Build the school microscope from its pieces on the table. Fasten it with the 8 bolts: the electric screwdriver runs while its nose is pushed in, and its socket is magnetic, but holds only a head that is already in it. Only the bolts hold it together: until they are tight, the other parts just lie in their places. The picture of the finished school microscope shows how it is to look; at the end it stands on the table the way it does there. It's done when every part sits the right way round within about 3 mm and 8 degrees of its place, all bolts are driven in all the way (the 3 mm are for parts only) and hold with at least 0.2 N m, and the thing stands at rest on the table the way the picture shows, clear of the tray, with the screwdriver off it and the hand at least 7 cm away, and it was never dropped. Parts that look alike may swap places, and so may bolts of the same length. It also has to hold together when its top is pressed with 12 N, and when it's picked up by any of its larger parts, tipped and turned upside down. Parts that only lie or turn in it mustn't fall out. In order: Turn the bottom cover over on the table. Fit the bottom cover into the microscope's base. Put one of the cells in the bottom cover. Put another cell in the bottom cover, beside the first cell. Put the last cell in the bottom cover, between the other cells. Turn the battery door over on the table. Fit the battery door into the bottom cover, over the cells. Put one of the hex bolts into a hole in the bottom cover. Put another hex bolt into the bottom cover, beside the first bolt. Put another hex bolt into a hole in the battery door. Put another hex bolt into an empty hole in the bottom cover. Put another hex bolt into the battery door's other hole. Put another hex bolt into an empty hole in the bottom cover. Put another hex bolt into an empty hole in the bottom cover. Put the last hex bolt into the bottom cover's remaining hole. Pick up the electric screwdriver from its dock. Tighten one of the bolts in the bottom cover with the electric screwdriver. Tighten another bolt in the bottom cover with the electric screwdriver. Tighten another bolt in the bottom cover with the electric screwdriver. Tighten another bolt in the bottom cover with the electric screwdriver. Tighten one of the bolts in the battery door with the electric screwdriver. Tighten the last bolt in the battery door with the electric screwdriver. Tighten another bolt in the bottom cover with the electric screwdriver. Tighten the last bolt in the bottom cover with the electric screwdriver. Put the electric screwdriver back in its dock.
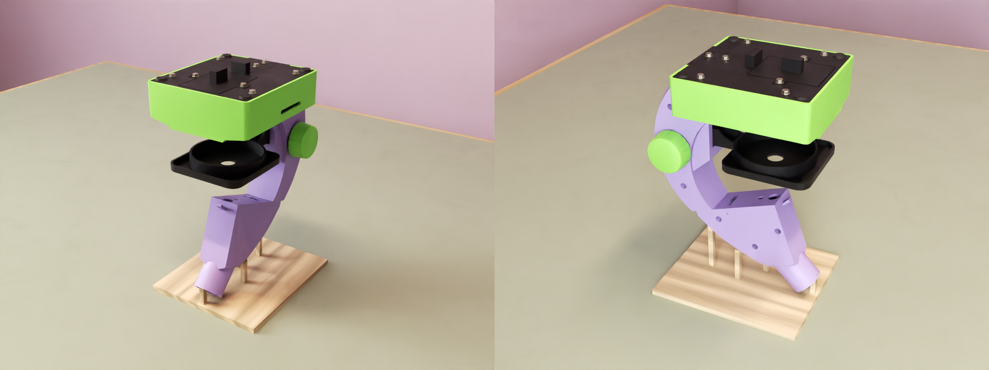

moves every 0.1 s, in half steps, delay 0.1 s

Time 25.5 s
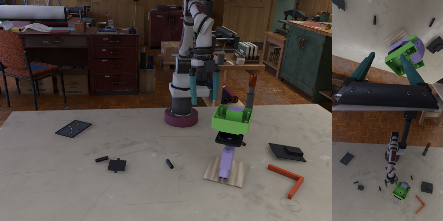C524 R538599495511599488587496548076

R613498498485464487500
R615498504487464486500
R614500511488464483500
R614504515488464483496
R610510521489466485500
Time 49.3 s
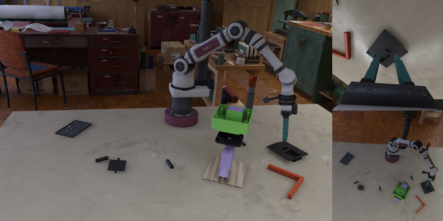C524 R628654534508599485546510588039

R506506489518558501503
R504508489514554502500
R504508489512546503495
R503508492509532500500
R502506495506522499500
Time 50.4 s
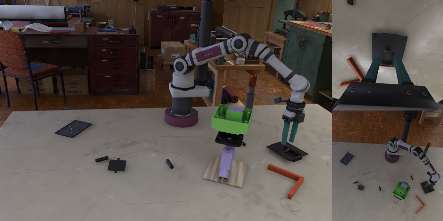C524 R629656531501600499587499549037

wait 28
R501502502500500500496
R501506502
R500514504500500500492
R499520507502502499500
R500526509
R500526504
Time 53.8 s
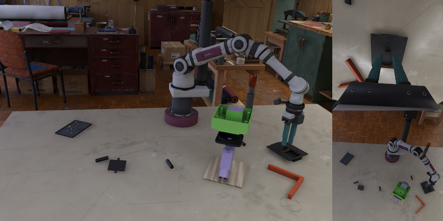C524 R630659532501600500588499548029

R499522503
R500516500
R500510500
R500504500
hold
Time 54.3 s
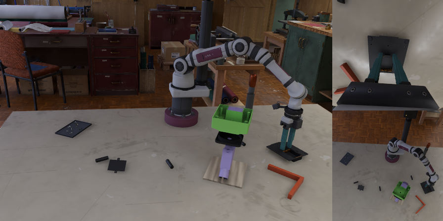C524 R629664533501600500588499548029

hold
R500500500500500500481
hold
hold
hold
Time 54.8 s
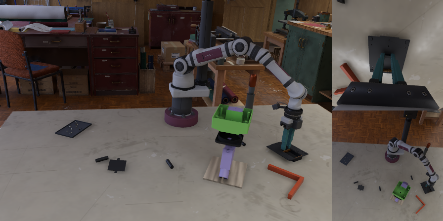C524 R629664533501600500588499548017

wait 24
R500498500
R500492500
R500484500
R497472497500502500500
R493458490500504500500
R487444480500508500500
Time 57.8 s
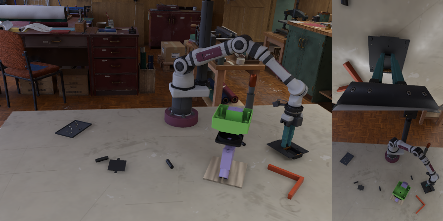C524 R629660532502600500588498547017

R478434470501514502500
R471426458501520502500
R462422449500522500500
R456420445498524501500
R454418446499526503500
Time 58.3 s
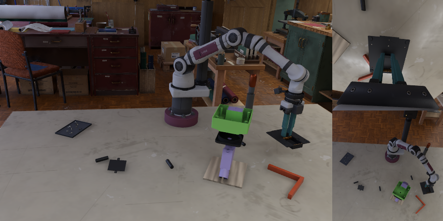C524 R622642522502600500594498534017

R454420446499526503500
R453420448501526502500
R450420450501526502500
R449420453501526502500
R447420454498526501500
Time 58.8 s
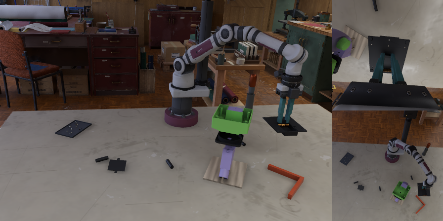C524 R610621509501600500599499511017

R445422454498526501500
R440428454501526502500
R436436454501528502500
R428448455499532503500
R426464456499532503500
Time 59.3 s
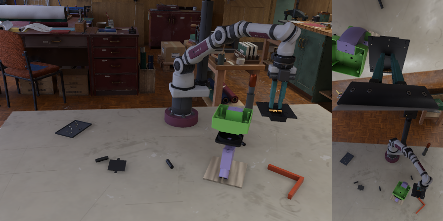C524 R595602498501600499599499487017

R429480459500530500500
R440494463500524500500
R458502470500518500500
R475504478499510503500
R489504490
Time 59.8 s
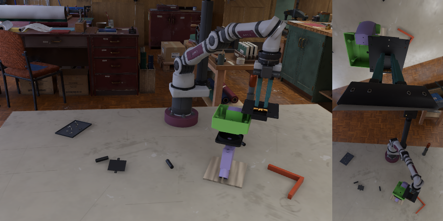C524 R581599488501600499594499466017

R497502497500502500500
hold
R500500500500500500500
hold
hold
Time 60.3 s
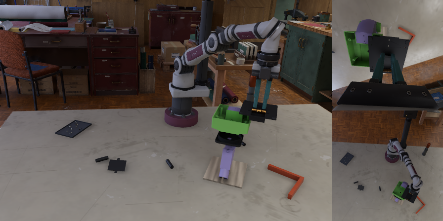C524 R580599488500600499594499465017

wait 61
R492500501
R483500505
R469500514
R456500519
R447500523
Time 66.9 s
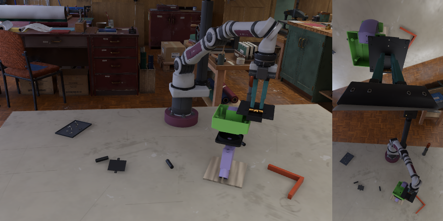C524 R577599489500600499594499465017

R445502524
R447504523
R452508521505500502500
R463514516511500504500
R480520509515500504500
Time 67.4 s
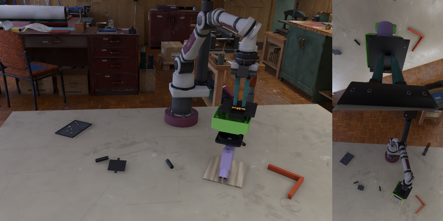C524 R563600494501600499594499465017

R493520503512500503500
R498516501
R500510500
R502504499
R504502498
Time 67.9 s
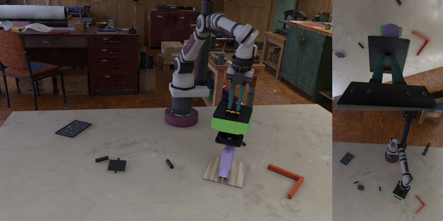C524 R560605496499600507594504465017

R505500496
R503500497499500498500
R503502497498500495500
R501502497497500493500
R499502498498500495500
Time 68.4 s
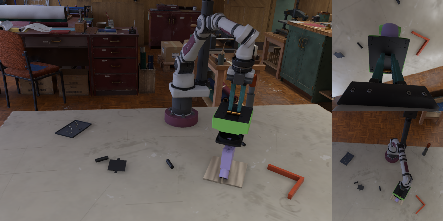C524 R561605495500600506594502465017

R497502497497500497500
R497502497
R497504499494500501500
R497506499490500502500
R500506500491500504500
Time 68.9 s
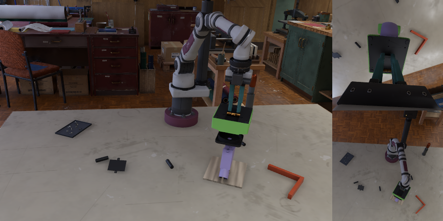C524 R561606495503600503594499465017

R503504501495500502500
R503504501
hold
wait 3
R501504502
hold
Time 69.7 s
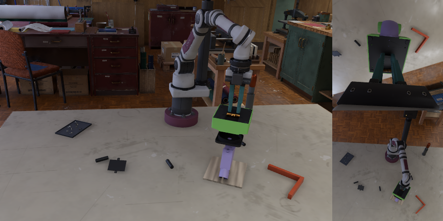C524 R561607495501600499594499465017

hold
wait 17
R502504499500500500515
R502504499500500500513
hold
hold
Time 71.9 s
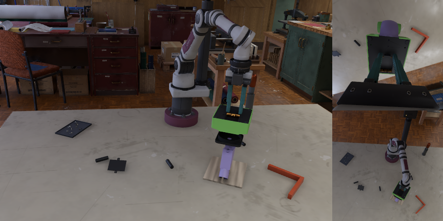C524 R561607495501600499594498465030

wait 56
R500498500
R500492500
R501486502
R504478505500498500500
R512474512503494501500
R525476526504488500500
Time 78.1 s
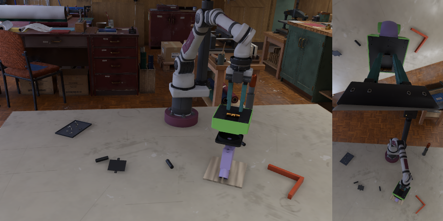C524 R561604495501600498594498465030

R536482543504482500500
R551492561506474499500
R557504571509468500504
R560518576509464500500
R555532576509466500500
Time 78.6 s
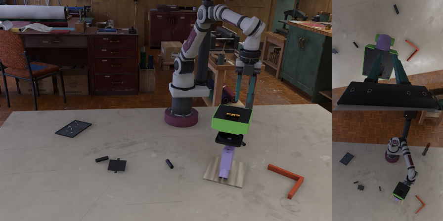C524 R571601507500600503599500483030

R547550571508470499497
R537568564508474499500
R529582555508476499500
R524590549506480499500
R520594546506482499500
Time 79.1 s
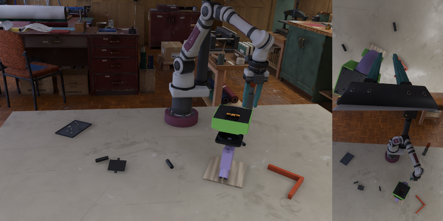C524 R582615524498600509600501509031

R519596544506482499500
R519594544504480500500
R518594545504480500504
R514594546504482498500
R513590545504482498500
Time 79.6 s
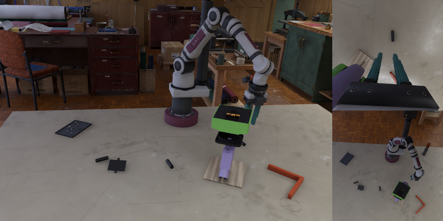C524 R587640536495599513596501526033

R511580539504484498497
R507568532504486498500
R506550524502490499500
R502532514502494499500
R501514506
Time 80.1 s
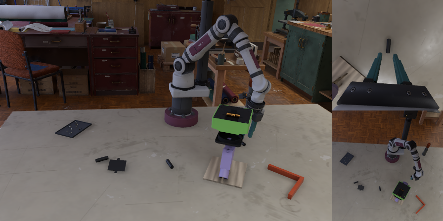C524 R589659545494599515592500539032

R501504502
hold
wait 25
R500500500500500500503
R498502505497500499500
R496504511495500498497
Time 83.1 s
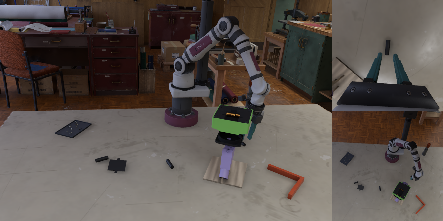C524 R589661546494599516592499540032

R491506519489500496500
R489506525487500495495
R486508528487500495500
R486508528487500495500
R486512524489500494500
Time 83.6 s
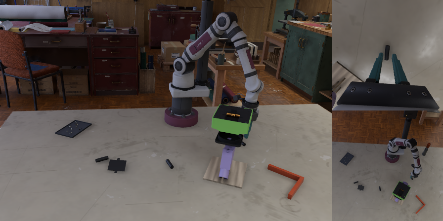C524 R587663551498600507592499540026

R491514519491500495500
R496518511495500498500
R498520505497500499503
R498516501
R500512500
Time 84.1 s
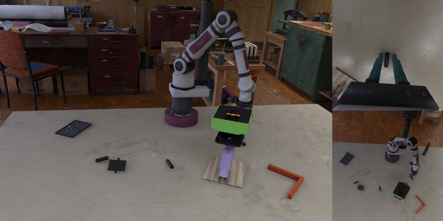C524 R585667554501600500592499540026

R502506499500500500496
hold
hold
R500500500500500500482
hold
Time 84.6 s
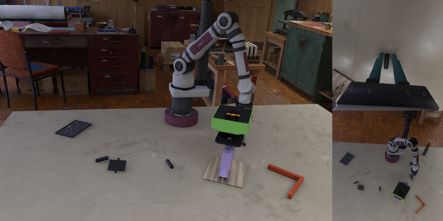C524 R585668555501600500592499540025

hold
hold
hold
hold
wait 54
R500494500
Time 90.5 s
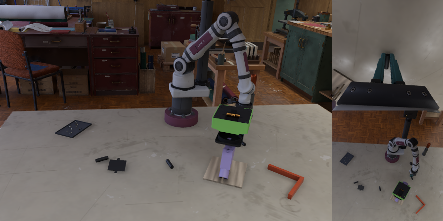C524 R586668555501600500592499540013

R499488498
R499474494500496500500
R500460489498490501500
R499442478496478502500
R501430467494468501500
